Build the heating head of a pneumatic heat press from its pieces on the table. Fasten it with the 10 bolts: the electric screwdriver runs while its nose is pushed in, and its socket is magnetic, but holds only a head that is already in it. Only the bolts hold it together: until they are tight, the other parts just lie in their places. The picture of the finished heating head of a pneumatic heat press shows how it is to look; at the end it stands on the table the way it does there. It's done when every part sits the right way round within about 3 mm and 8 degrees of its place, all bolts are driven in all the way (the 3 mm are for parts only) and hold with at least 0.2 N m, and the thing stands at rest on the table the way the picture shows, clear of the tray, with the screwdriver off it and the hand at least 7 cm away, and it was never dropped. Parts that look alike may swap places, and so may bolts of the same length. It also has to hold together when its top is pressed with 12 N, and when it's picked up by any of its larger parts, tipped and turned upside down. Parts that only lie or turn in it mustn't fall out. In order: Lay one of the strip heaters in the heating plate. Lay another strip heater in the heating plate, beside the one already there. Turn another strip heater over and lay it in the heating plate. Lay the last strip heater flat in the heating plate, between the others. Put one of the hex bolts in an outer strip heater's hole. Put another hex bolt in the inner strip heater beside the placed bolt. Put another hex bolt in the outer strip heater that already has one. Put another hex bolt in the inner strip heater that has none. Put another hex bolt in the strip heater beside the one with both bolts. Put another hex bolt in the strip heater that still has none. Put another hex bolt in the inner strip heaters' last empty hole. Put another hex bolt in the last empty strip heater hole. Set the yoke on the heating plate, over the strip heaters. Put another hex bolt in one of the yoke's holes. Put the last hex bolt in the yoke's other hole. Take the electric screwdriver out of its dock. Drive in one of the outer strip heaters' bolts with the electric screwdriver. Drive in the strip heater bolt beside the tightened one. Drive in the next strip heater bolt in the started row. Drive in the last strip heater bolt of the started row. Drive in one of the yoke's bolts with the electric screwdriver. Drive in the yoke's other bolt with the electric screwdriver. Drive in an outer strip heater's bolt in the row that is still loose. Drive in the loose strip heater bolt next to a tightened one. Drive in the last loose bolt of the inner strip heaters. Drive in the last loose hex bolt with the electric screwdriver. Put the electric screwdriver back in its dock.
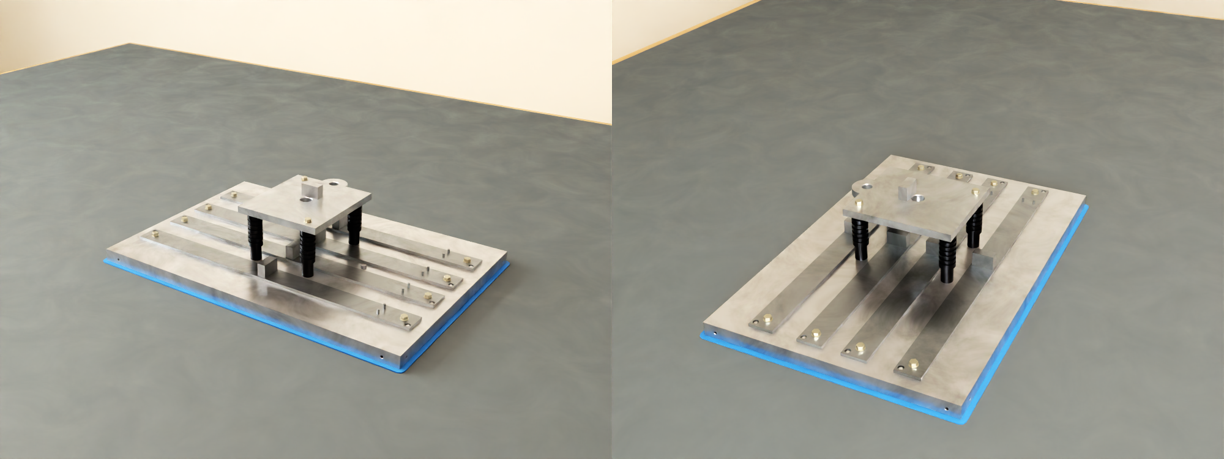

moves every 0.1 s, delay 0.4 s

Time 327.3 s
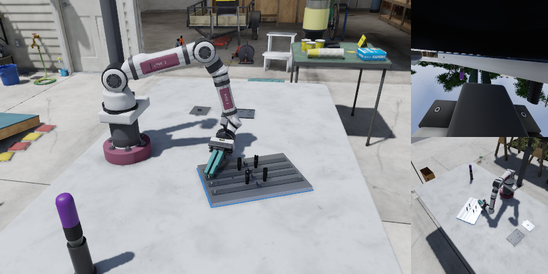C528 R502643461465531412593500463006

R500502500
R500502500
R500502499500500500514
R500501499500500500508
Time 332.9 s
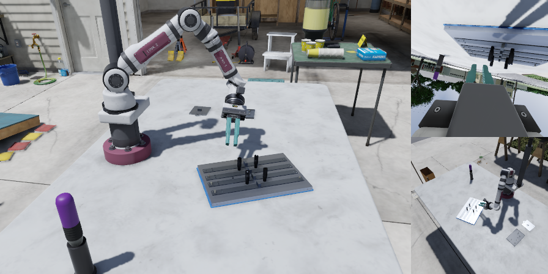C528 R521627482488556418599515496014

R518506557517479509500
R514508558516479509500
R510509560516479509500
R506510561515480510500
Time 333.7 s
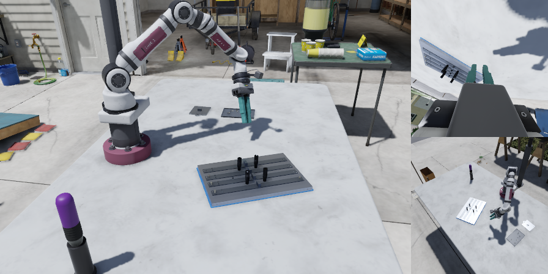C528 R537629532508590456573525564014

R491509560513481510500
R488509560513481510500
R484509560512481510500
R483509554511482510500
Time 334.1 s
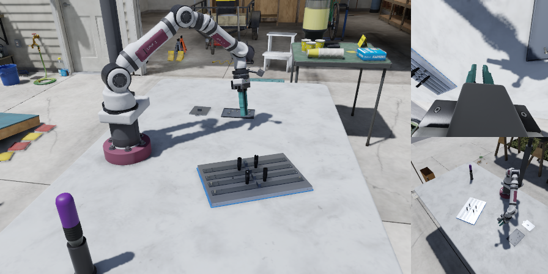C528 R536631553505596473550521584014

R485511544510485509500
R488513532508489507500
R492514519505493504500
R495513509503497502500
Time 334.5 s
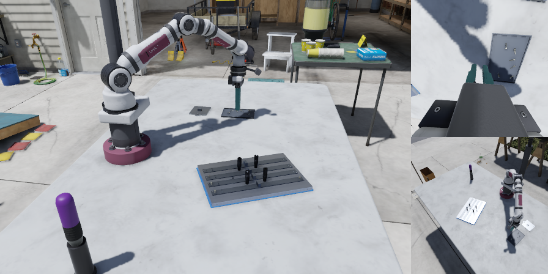C528 R530634580494599491519510598014

R498510504
R500506501
R501503500
hold
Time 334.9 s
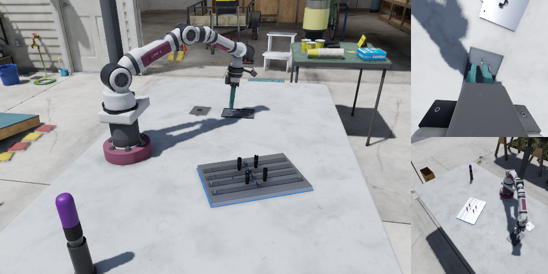C528 R525638594485599499501501600014

hold
hold
hold
hold
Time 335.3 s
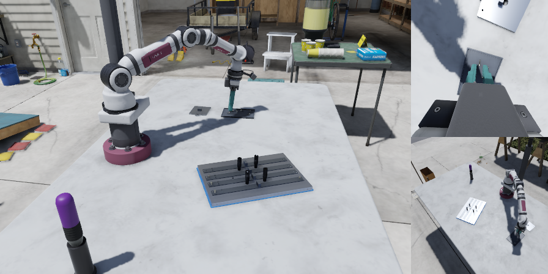C528 R524641595485599500500500600014

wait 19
R500501500500499500496
R500505500
R500507500
R500507501
R500505500
R500504500
R500503500
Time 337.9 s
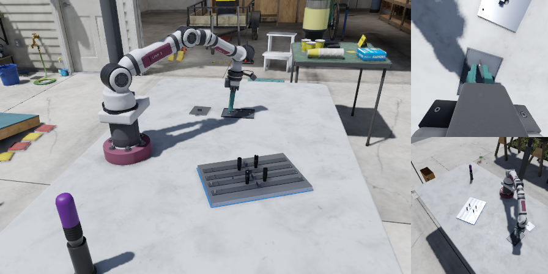C528 R524642595485599500499500600011

R501503500
hold
R500502500
R500501500500500500490
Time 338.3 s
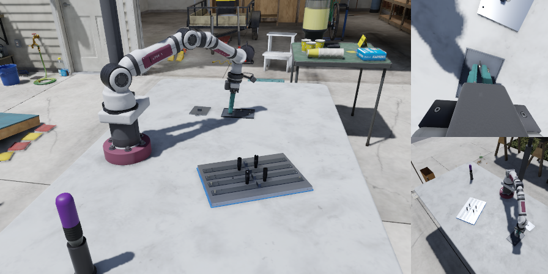C528 R524644595485599500499500600010

hold
hold
hold
hold
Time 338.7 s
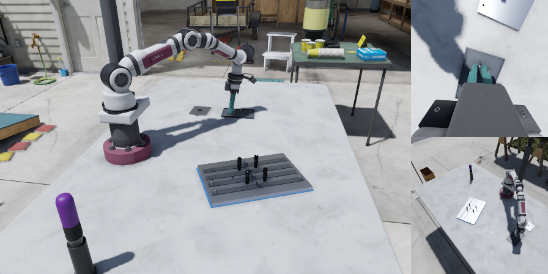C528 R524645595485599500499500600010

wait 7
R499498500
R500494499
R504489495499502498500
R511484489498504496500
R519484480496507493500
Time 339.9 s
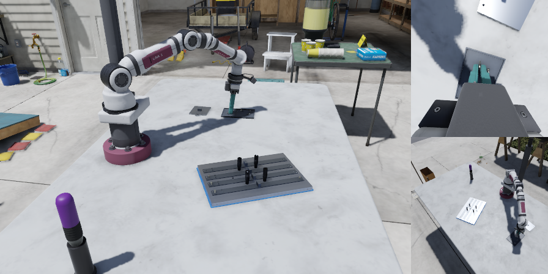C528 R524645595485599500499500600006

R527484471495511489500
R533488464493514487500
R536491460492515486500
R535493457491515485500
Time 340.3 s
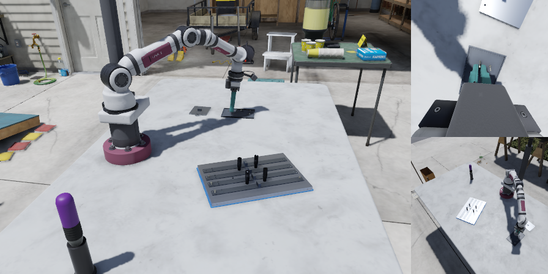C528 R526641593488599500502501600006

R534493454490515484500
R532494451490515485500
R530494449490515485500
R526494447489516485500
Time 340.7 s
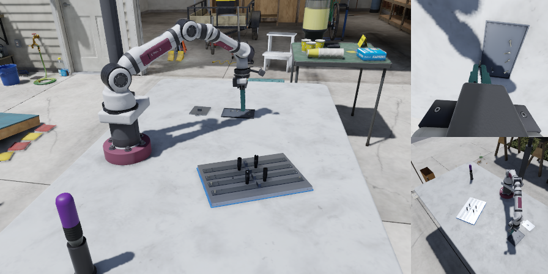C528 R538637582501600494518506598006

R523495446489516485500
R520496446489515486500
R518496445488514487500
R516497444487515487500
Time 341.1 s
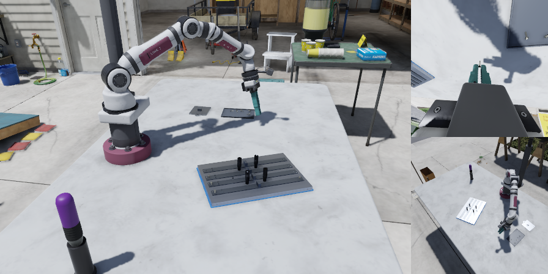C528 R552635563519596480541511591006

R514497443487515487500
R511497444487514487500
R509499444487514488500
R506500443487514488500
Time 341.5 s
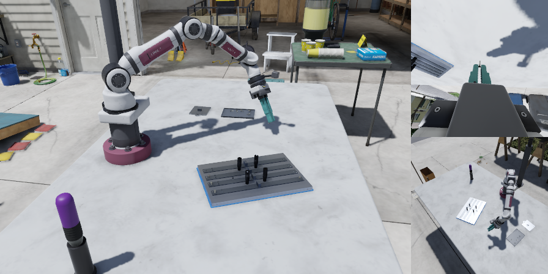C528 R562634541531587461562513577006

R503500443487513488500
R501500444486513489500
R499501444486513490500
R496502446486512490500
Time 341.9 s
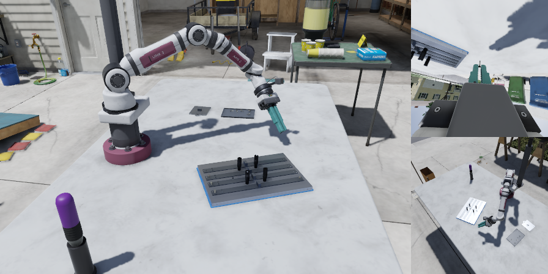C528 R569633514535570438581511558006

R494503448486511491500
R494505456487510492500
R495508465490508494500
R496510477493505496500
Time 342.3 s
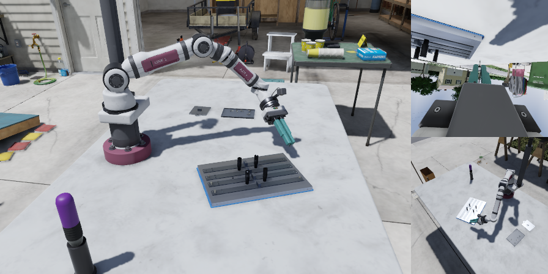C528 R571634493532555422590507542006

R497511488496503498500
R499509495
R499506498
R500503500
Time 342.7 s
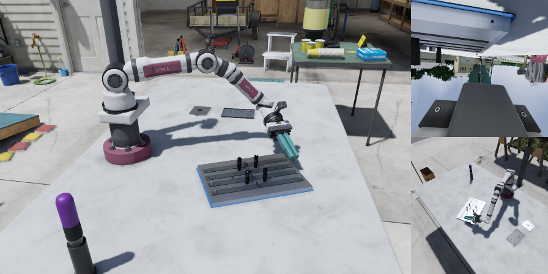C528 R570635473524536410596502527006

hold
hold
hold
hold
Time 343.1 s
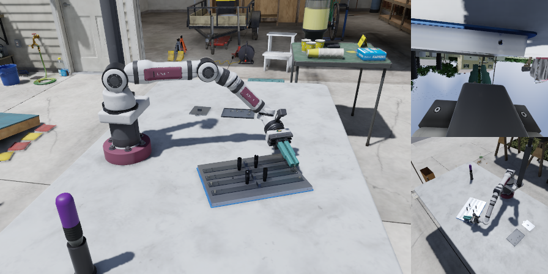C528 R569639468522531408597500523006

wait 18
R500501499500500499500
R500503499
R500504499500500499500
R500503500
R500502500
R499501501
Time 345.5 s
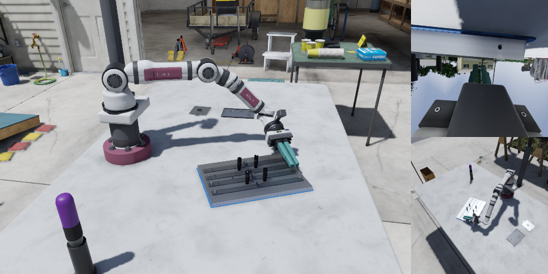C528 R569640468522531408597500523006

R499501501
hold
R500501500
hold
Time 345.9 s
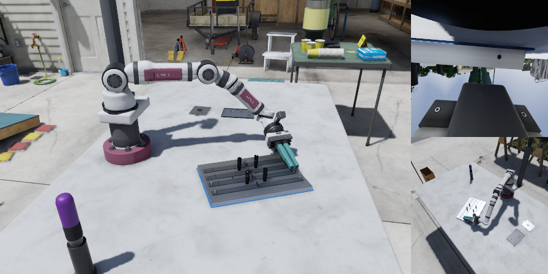C528 R569641468522531408597499523006

hold
hold
hold
R500500499
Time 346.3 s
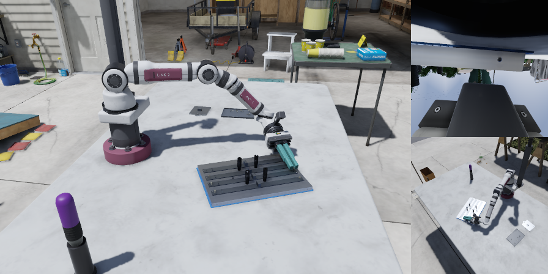C528 R569642468522531408597499523006

hold
R500500500
hold
R501500501
R501500500
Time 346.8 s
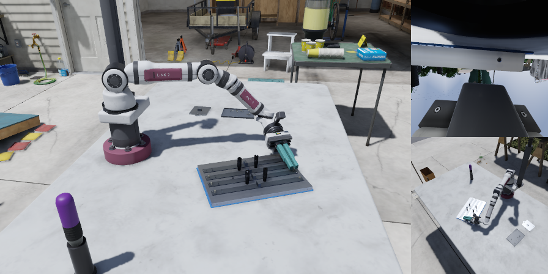C528 R569642468522531408597499523006

R500501499
hold
hold
R500501500
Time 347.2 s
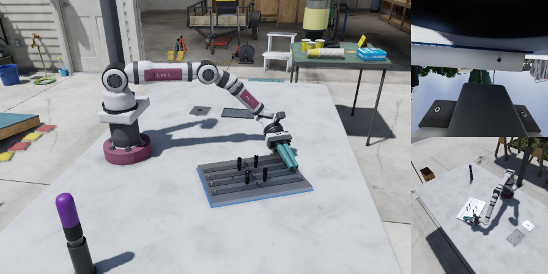C528 R569642468522531408597499523006

R500502500
hold
hold
hold
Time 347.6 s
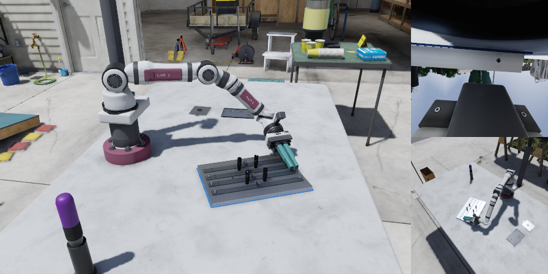C528 R569642468522531408597499523006

hold
hold
hold
hold
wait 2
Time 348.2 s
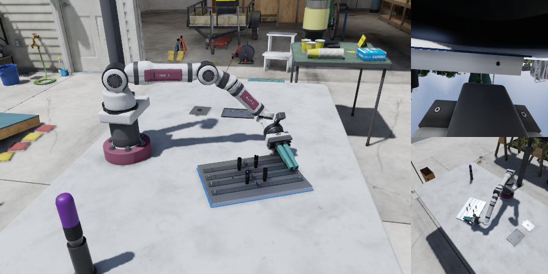C528 R569642468522531408597499523006

R500501501
R500502501
hold
R500502500500500500514
R500501500500500500508
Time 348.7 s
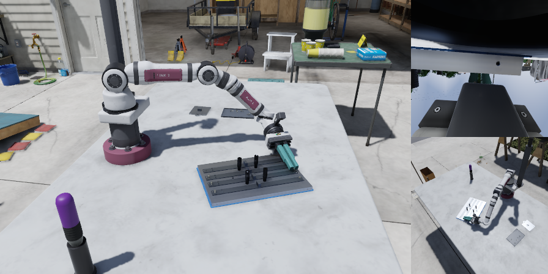C528 R569642468522531408597499523006

hold
R500500500
hold
hold
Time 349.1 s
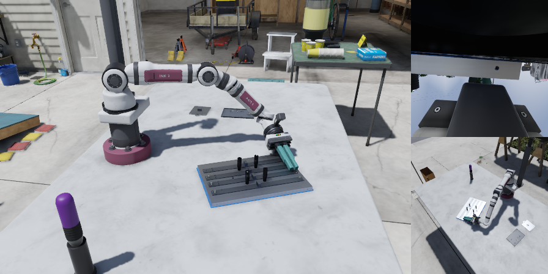C528 R569643468522531407597499523006

hold
hold
hold
hold
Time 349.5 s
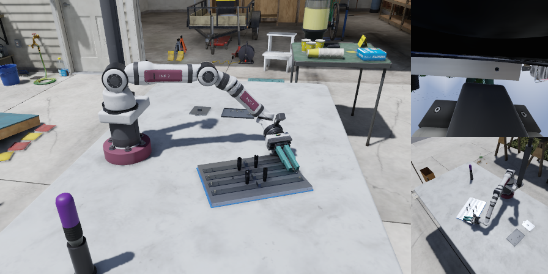C528 R569643468522531408597499523014

hold
hold
hold
hold
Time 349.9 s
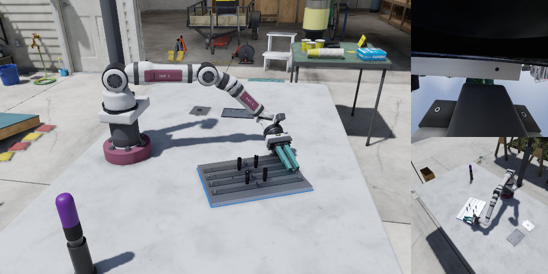C528 R569643468522531408597499523014

hold
hold
hold
hold
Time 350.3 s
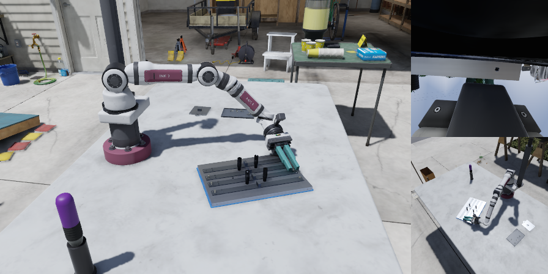C528 R569643468522531408597499523014

hold
hold
hold
hold
